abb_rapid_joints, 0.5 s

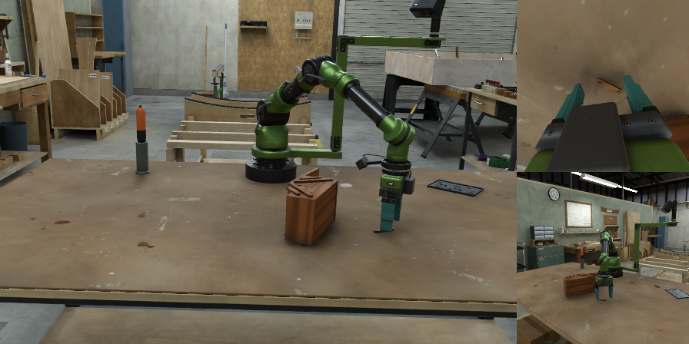R joints -24 55 14 65 -33 72 -46, 468 291 27, 0 0 -100, 91 -42 0, 76. Camera 1688 -30 473, -97 -1 -26, -1 100 3
MoveAbsJ [-24.5,55.1,14.0,65.2,-33.0,72.0,-46.0], vmax, fine, tool0;
g_MoveTo 75.6;

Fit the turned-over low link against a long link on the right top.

MoveAbsJ [-25.1,54.2,9.8,66.2,-28.7,70.9,-15.6], vmax, fine, tool0;
